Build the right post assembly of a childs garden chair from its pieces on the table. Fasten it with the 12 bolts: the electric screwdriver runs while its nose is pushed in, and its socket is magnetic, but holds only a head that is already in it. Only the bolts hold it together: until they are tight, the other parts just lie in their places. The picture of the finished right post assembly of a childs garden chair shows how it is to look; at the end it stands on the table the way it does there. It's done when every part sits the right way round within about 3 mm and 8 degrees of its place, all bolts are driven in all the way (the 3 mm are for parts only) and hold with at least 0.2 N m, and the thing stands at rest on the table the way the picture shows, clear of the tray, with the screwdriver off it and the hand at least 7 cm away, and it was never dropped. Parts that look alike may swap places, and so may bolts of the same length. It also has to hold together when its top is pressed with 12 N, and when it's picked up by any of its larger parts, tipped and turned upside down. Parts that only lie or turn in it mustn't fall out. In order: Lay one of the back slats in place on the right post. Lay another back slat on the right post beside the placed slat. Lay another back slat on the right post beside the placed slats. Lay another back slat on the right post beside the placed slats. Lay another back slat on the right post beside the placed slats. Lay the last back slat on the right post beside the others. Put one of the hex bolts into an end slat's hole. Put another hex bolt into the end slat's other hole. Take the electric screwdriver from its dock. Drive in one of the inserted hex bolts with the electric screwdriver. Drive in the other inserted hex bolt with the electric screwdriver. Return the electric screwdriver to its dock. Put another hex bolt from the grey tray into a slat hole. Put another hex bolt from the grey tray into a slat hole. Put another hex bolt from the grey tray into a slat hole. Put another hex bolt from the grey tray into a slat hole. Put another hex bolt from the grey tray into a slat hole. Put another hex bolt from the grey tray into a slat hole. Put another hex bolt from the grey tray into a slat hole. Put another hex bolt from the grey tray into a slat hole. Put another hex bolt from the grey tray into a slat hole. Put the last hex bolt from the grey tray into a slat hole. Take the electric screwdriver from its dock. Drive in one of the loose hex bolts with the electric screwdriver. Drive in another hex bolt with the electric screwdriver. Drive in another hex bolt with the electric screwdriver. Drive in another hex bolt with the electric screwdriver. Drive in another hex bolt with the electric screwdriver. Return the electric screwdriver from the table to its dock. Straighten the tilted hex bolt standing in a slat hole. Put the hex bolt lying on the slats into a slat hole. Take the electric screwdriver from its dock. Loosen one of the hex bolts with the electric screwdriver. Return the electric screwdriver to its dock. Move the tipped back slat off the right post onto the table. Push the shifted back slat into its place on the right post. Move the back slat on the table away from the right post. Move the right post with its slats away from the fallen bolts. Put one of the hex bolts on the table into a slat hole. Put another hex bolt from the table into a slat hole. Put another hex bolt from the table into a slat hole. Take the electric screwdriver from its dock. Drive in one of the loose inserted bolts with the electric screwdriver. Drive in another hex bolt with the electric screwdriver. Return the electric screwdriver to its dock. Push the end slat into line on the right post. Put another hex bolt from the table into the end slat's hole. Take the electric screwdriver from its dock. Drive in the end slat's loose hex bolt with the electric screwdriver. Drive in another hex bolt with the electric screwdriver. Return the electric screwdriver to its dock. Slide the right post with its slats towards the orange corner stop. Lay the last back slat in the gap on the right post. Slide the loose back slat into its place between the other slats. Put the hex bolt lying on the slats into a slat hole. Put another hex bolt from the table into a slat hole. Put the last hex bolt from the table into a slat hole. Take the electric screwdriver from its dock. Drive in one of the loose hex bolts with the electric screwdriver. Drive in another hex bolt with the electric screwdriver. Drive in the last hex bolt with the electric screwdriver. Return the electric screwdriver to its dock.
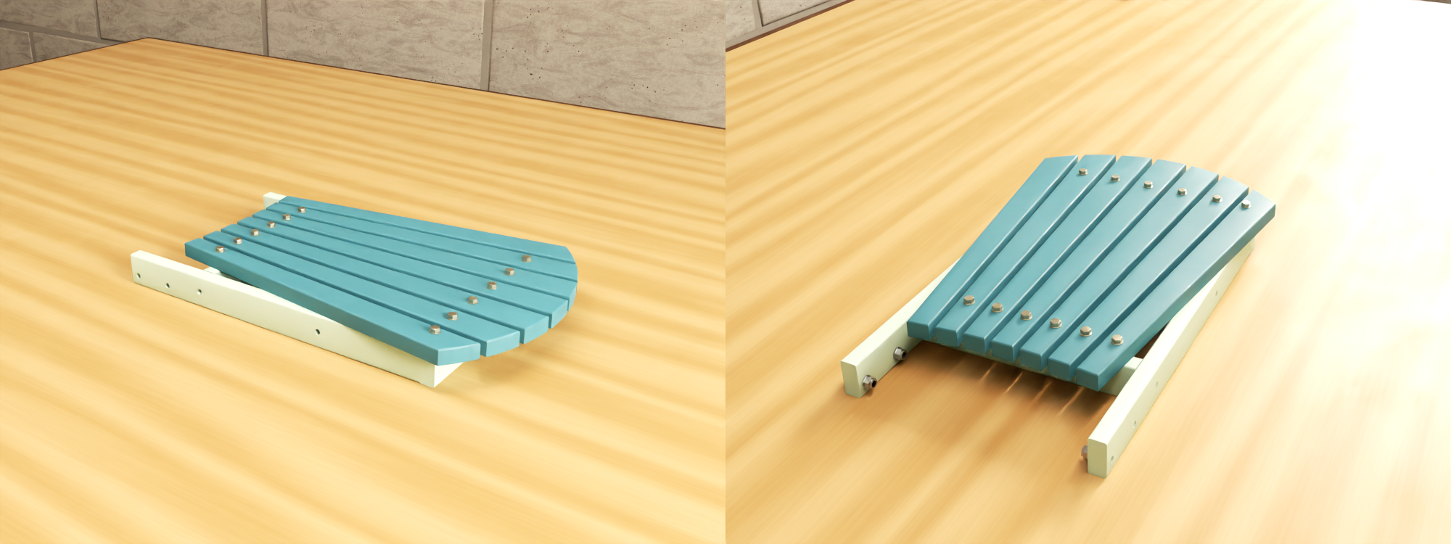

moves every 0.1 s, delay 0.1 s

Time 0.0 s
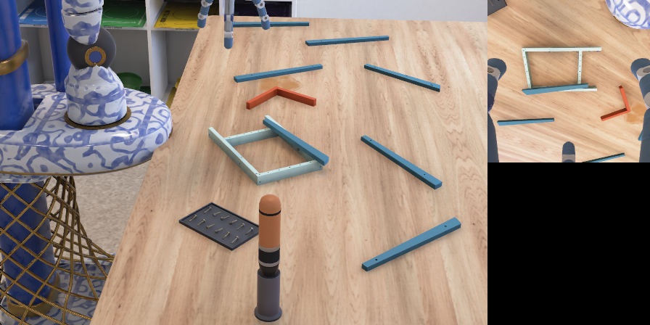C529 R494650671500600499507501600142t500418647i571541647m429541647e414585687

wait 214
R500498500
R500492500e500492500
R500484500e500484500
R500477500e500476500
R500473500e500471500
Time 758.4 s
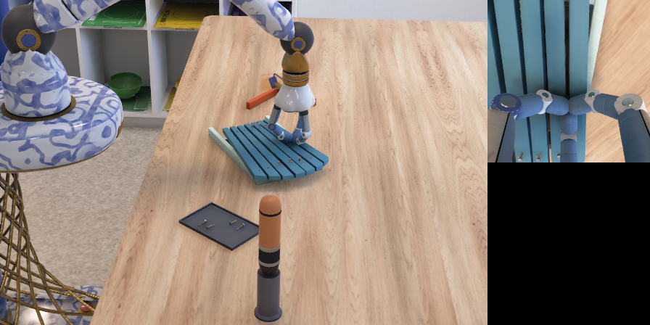C529 R529718670499600501600501502000t500492632i507504633m493504632e464608667

R500493500i492496494
R500490500
R500488500
R499488500
R496488501
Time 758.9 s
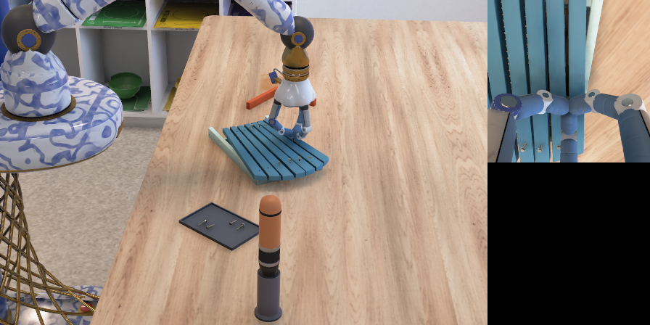C529 R530714670499600501600501502000t500492632i507504633m493504632e462605666

R492489504500501500500
R484491508500502500500
R475495513500504500500
R468499516500505501500
R466500518500505501500
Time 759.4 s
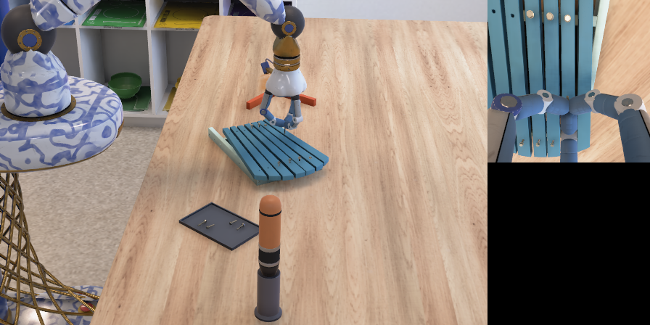C529 R521710674500600501600500498000t500492632i507504633m493504632e456596669

R467500516500505501500
R471500514500504501500
R475500512500504501500
R479500511500503500500
R484502508500502500500
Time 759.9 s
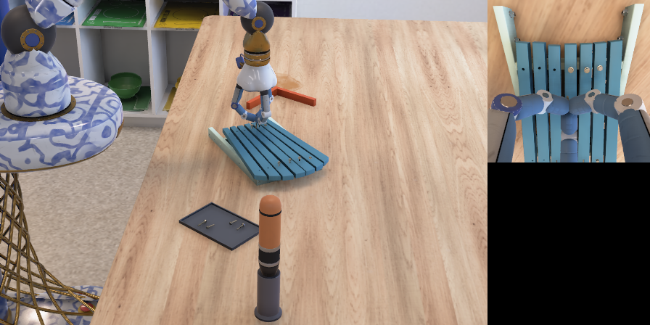C529 R506710681499600500599501490000t500492632i507504633m493504632e448589674

R491505505
R496506502
R498503501500500501500
hold
hold
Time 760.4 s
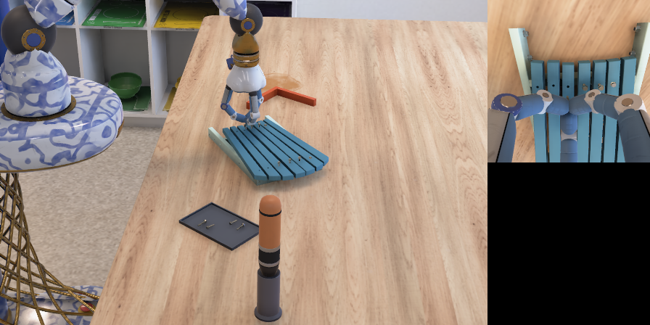C529 R502712683499600500599501489000t500492632i507504633m493504632e448589675

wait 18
Rt500506496
hold
hold
hold
hold
hold
hold
hold
hold
hold
hold
hold
hold
hold
hold
hold
Ri492495494
R500500500
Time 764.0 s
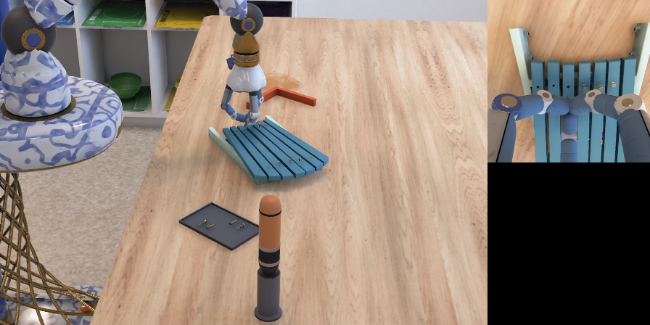C529 R502712683499600500599501489000t500492632i507504633m493505632e448589675

R499501502
R499502505
R498502506501500499500
R498502505
R499502502
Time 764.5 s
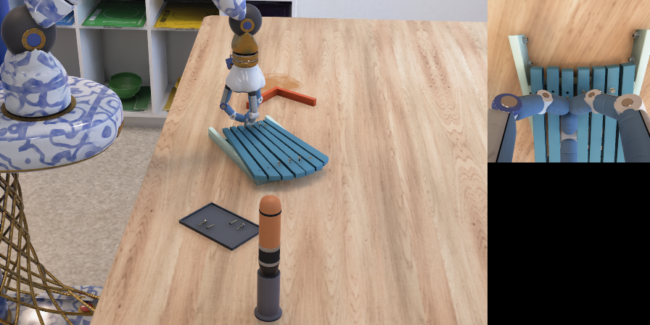C529 R501713685500600501599500489000t500492632i506504633m493505632e448589675

R500502501
R501502500
R500501500
R500501500
R500501500
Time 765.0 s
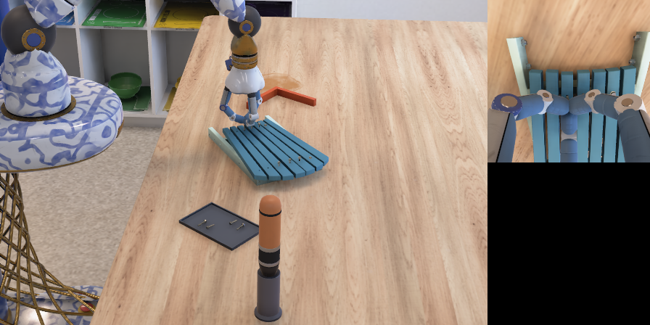C529 R501714685500600501599500489000t500492632i506504633m493505632e448590675

R500501500
R500501500
R500501500
R500502500
hold
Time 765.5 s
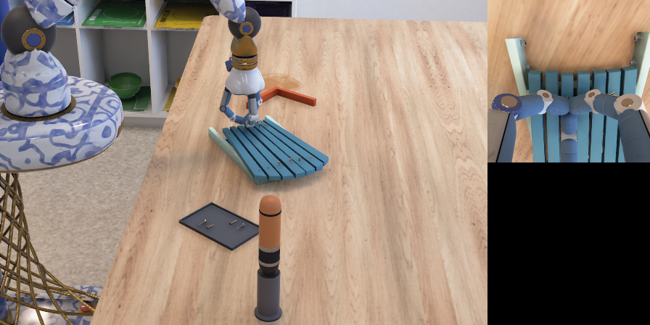C529 R501715685500600501599500489000t500492632i506504633m493505632e449590676

R499502499
R500502499
R500503500
R500503500i492495493
R500503500
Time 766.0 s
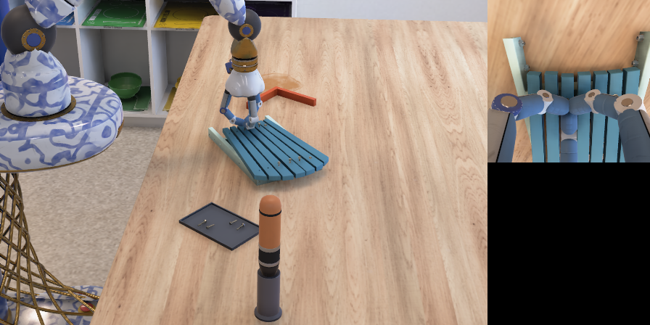C529 R501716685500600501599500489000t500492632i506504633m493505632e449591676

R500502500
R500502500
hold
R500500500
hold
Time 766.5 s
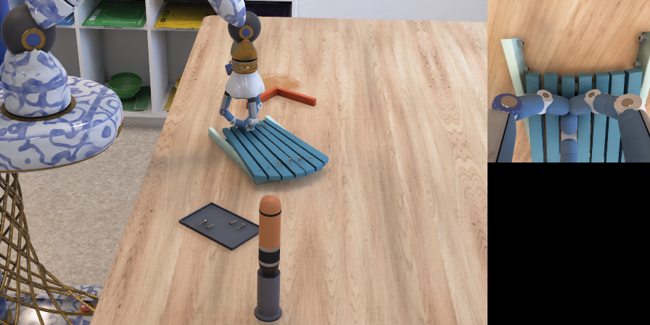C529 R501717685500600501599500489000t500492632i506504633m493505632e450591676

hold
hold
hold
hold
hold
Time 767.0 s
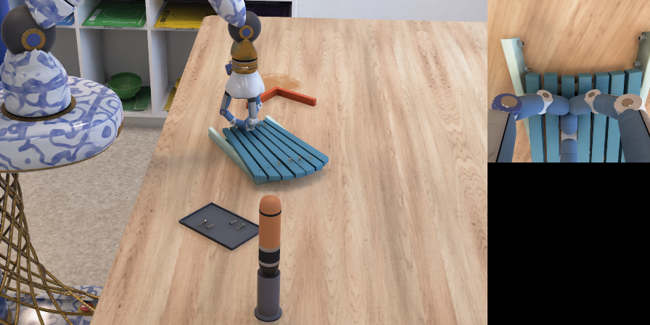C529 R501717685500600501599500489000t500492632i506504633m493505632e450591676

hold
Rt500504497i494496495m506497496
Rt500502499i497498498m502499499
Rt500499500i501500500m499500500
Ri501501500m499501500
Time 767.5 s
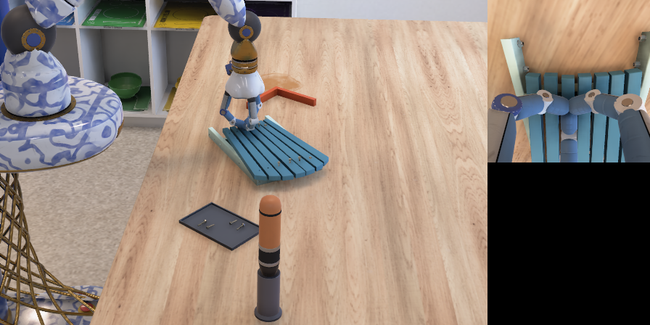C529 R501717685500600501599500489000t500492632i506504633m493505633e450591676

Rt500497500i502501500m498501500
Rt500496500i504503500m497502500
hold
Rt500498500
Ri501500500m499500500
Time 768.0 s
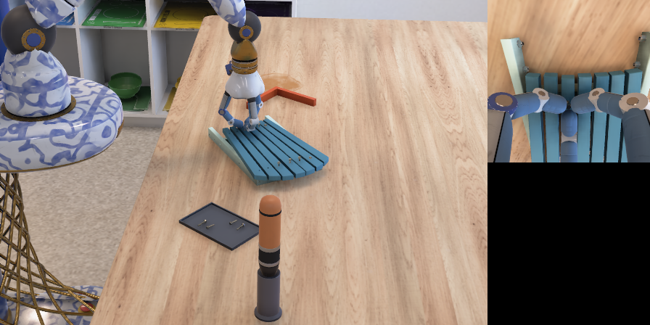C529 R501717685500600501599500489008t500488632i510506633m490506632e450591676

R500498500
R500495500
R499491500
R499489500
R500492499
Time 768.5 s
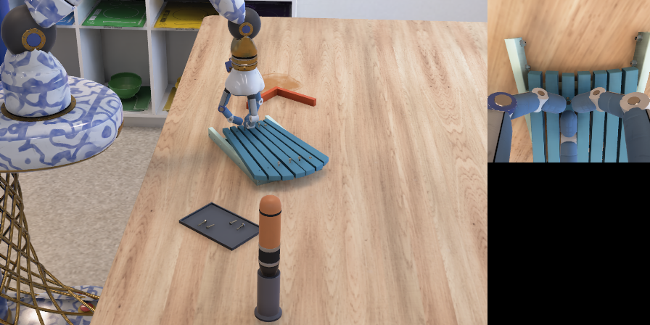C529 R501714685500600501599500489009t500488632i511506633m489506632e449590675

hold
hold
hold
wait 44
R499495497
R498488491
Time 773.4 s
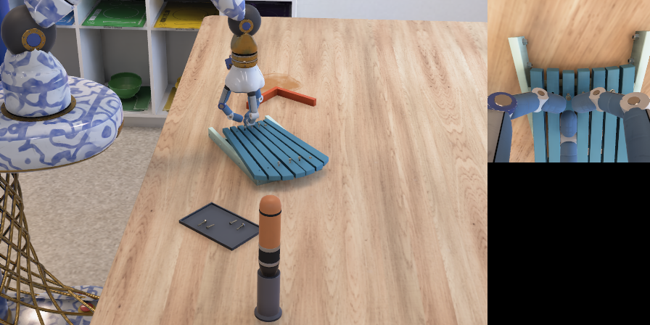C529 R501713685500600501599500489009t500488632i511506633m489506632e448589675

R495485481500504500500
R492488471500510500500
R490493462500516501500
R488497454500522501500
R487499450500526501500
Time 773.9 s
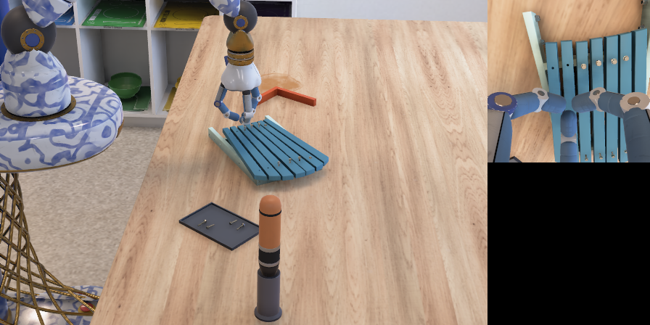C529 R498707671500600502596501472009t500488632i511506633m489506632e444583667

R486499449500527501500
R487499448499527501500
R488499448499527500500
R487500448499527500500
R487501448500527500500
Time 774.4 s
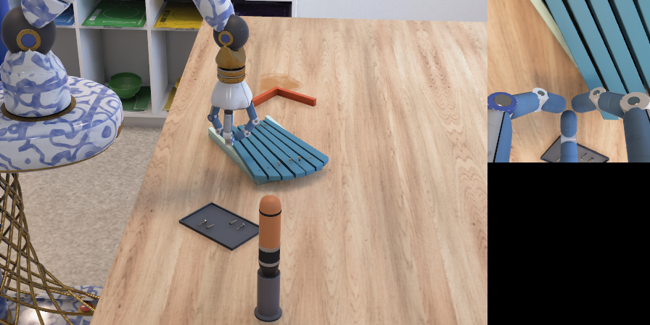C529 R493707643500600501572501430009t500488632i511506633m489506632e444581657

R487501448500527501500
R487500448499527501500
R488499450499527500500
R488499451499526500500
R488501453499525500500
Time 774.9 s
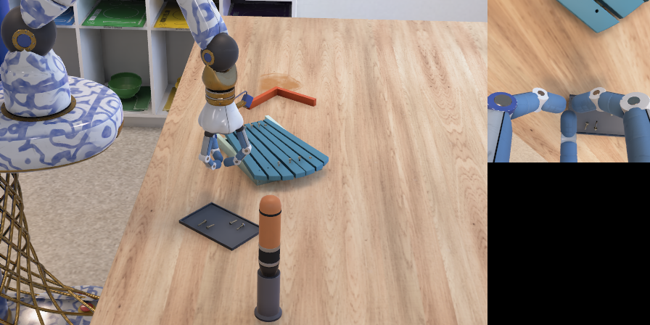C529 R488707616500600501530501405009t500488632i511506633m489506632e446583647

R488503455500523500500
R490506460500519500500
R491511465499513500500
R494516474499507500500
R495519482
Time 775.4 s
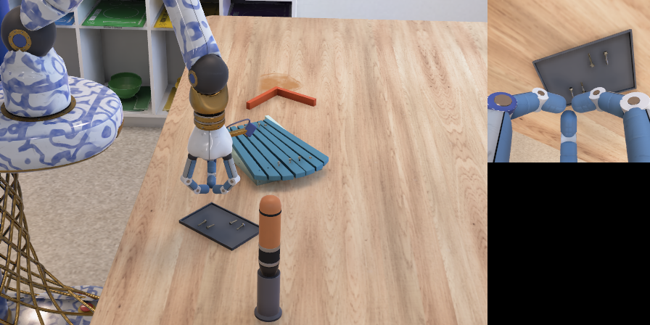C529 R484711595500600501497501400009t500488632i511506633m489506632e450588637

R497519489
R498517493
R499511496
R499505499
hold
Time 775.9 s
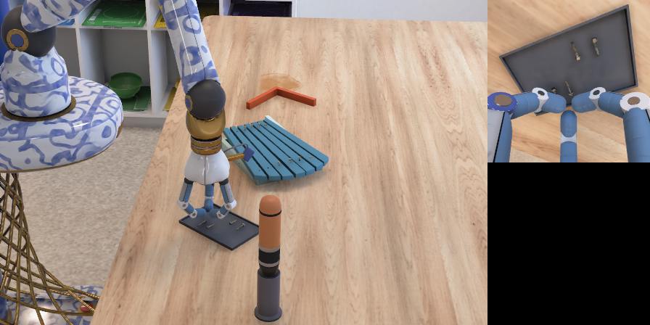C529 R483719590500600501496501400009t500488632i511506633m489506632e453593632

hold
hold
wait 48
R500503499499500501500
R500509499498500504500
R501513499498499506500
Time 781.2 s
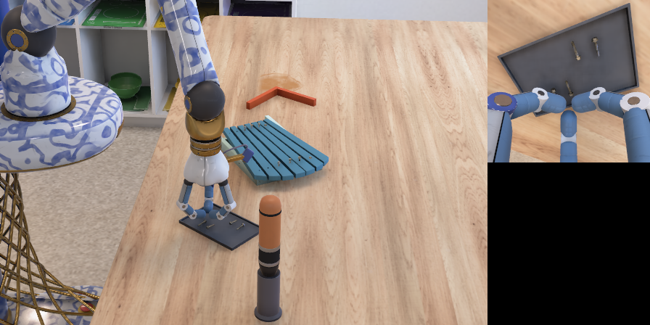C529 R482720590499600500496500400009t500488632i511506633m489506632e455595633

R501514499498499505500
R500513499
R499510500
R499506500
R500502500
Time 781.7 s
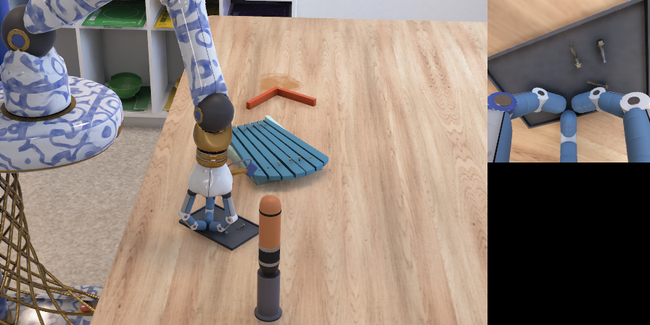C529 R482726590493600497497497400009t500488632i511506633m489506632e459600634

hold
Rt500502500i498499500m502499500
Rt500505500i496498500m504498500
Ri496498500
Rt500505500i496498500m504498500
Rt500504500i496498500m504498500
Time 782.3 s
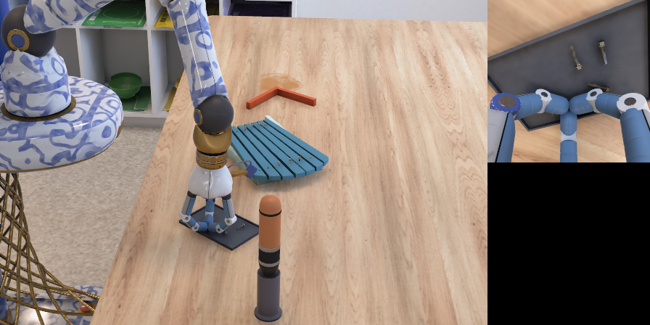C529 R483726590494600497497497400001t500492632i507504633m492504632e459600634

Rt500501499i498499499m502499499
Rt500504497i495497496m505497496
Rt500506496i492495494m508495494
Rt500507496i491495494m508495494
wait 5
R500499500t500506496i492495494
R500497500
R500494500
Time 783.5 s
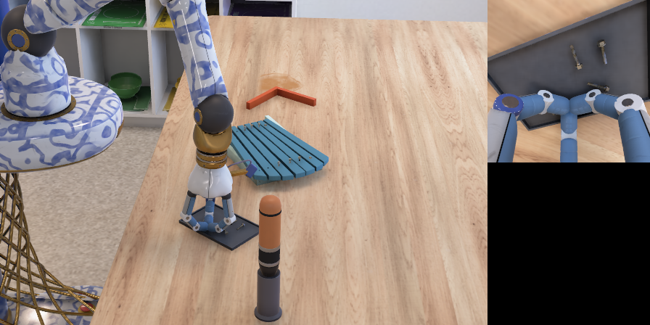C529 R483726590494600497497497400000t500493633i507504633m493504633e459600634

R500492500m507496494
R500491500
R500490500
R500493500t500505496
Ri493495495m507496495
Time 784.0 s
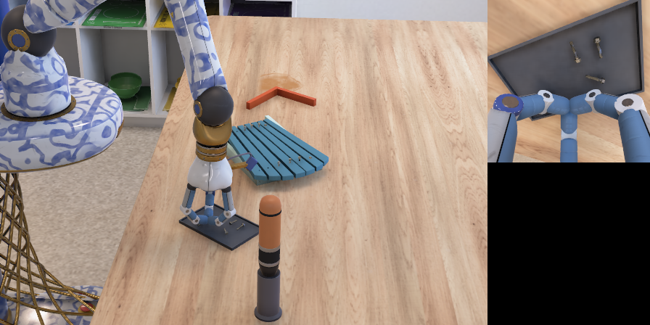C529 R483722590494600497497497400000t500493633i507504633m493504633e457597635

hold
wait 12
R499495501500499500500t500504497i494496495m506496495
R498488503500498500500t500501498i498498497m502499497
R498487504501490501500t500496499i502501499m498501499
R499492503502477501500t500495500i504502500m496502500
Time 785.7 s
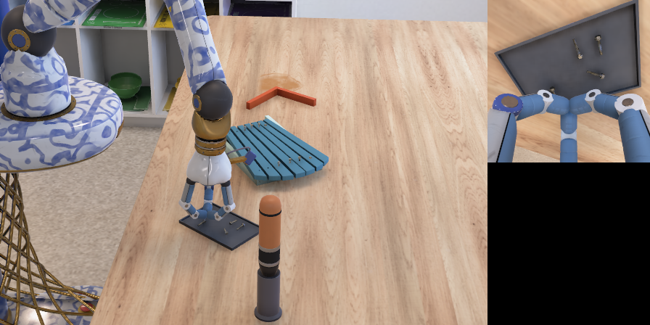C529 R482719590494600497500497400000t500492633i507504633m493504633e456595636

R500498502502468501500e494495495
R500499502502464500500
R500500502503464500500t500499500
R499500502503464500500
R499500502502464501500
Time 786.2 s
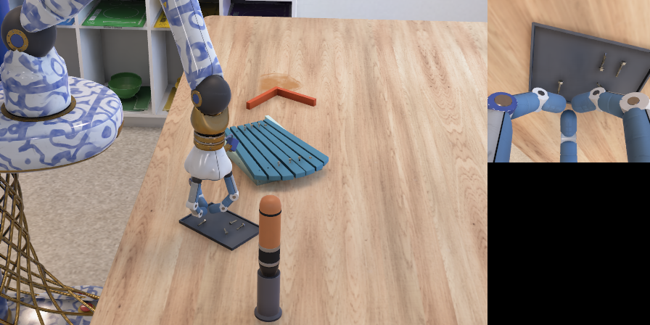C529 R482718592494600498561502421009t500488633i511506633m489506633e451591631

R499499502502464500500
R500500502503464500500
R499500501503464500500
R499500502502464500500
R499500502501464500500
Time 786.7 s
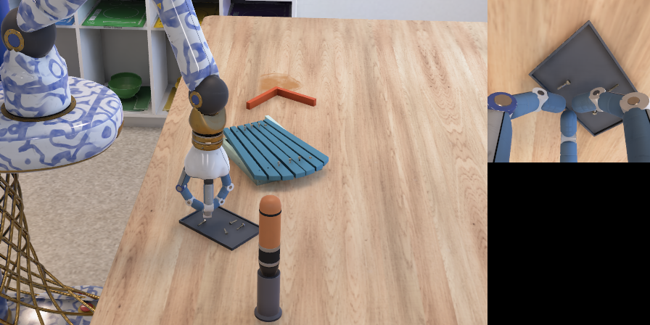C529 R482718593495600498597504475009t500487633i511506633m489506633e447589625

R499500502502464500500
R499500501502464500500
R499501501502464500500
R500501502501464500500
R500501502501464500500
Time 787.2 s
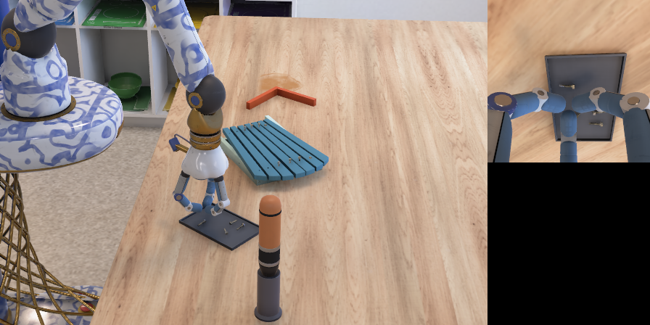C529 R481718594496600498594504533009t500487633i511506633m489506633e444589620

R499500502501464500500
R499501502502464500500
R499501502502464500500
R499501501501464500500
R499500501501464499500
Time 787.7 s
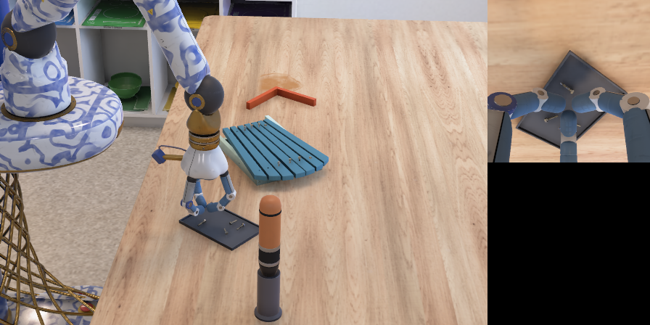C529 R481718595498600498549503587009t500487633i511506633m489506633e440589613

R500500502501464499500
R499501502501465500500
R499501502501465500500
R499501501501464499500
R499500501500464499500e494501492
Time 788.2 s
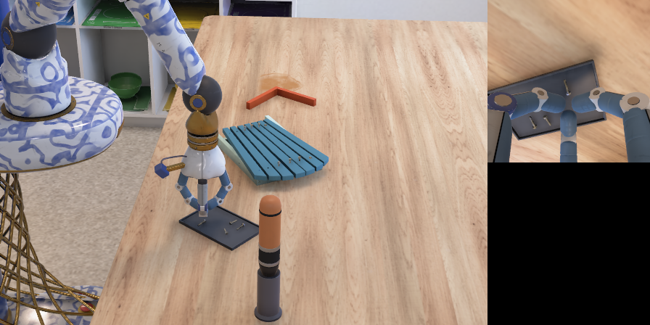C529 R480719596499600499485501599009t500487633i511506633m489506633e435590607

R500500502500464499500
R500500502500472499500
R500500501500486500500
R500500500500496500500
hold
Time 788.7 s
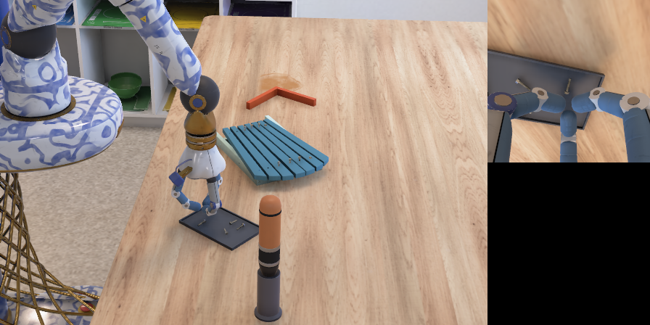C529 R480719596500600499449501586009t500487633i511506633m489506633e434590604

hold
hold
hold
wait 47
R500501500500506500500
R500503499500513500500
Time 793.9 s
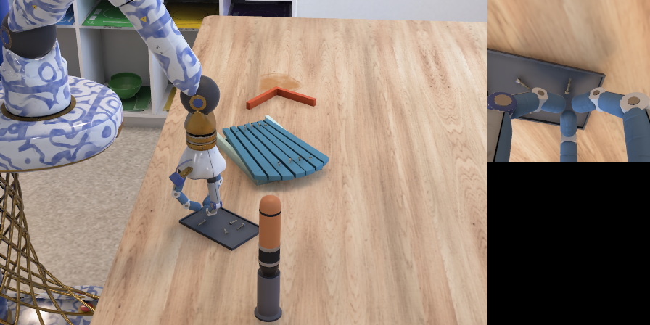C529 R480719596500600499449501586009t500487633i511506633m489506633e434590604

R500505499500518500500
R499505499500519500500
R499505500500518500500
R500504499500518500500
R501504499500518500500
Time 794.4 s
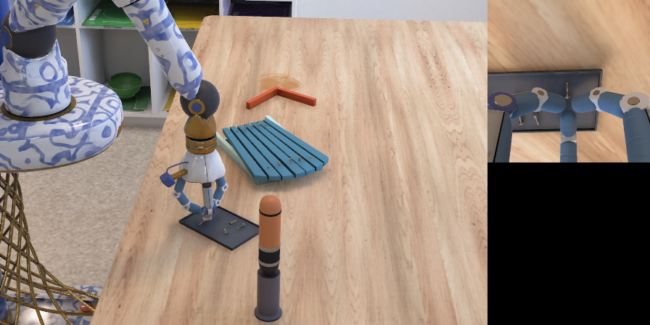C529 R480721596500600499476501597009t500487633i511506633m489506633e436591606

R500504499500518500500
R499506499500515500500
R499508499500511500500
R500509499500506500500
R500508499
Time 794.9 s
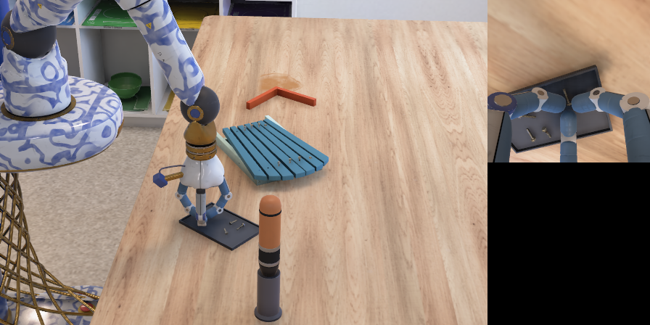C529 R480725595500600499505501600009t500487633i511506633m489506633e440593607

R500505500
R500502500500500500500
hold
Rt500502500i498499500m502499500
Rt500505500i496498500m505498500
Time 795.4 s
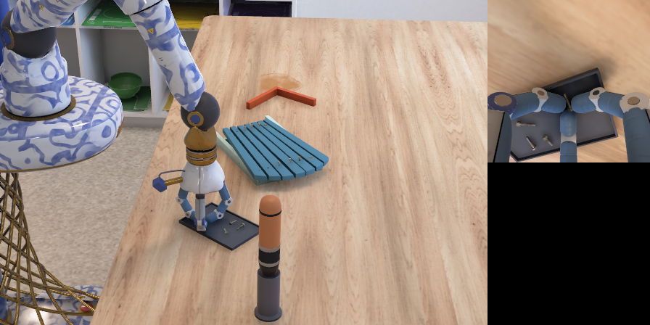C529 R480727595500600500506500600008t500488633i511506633m489506633e440594607

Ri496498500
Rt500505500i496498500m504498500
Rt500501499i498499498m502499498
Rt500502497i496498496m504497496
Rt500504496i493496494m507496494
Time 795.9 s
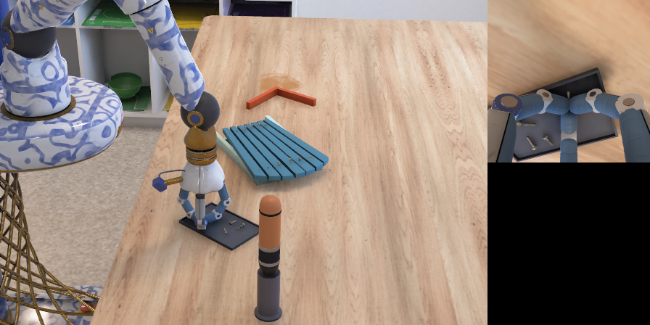C529 R480726595500600500506500600001t500492633i508504633m492505633e440594607

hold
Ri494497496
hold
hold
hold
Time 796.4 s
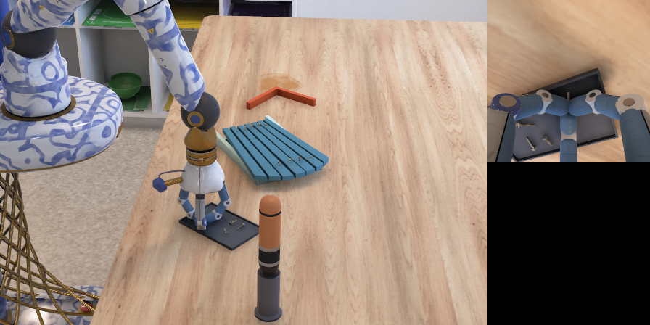C529 R480727595500600500506500600000t500492631i507504631m493504632e440594607

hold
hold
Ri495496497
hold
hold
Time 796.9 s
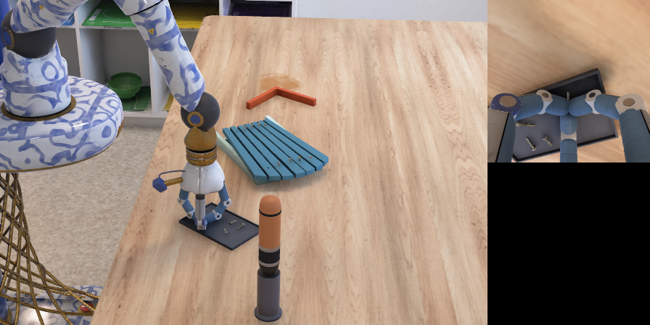C529 R480727595500600500506500600000t500492632i507504631m493504632e440594607

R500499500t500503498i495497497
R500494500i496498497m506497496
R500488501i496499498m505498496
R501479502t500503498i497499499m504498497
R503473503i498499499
